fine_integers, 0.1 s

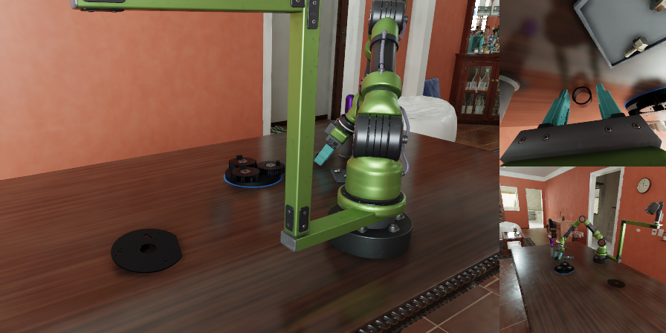R 407 -245 782, 46 27 -84, -51 86 0, 50. Camera -494 604 1175, 80 -51 -33, -54 -84 0
40678,-24524,78166,-6778,24974,1958,5029

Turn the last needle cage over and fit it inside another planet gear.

40823,-24421,78433,-7124,26292,1580,5029
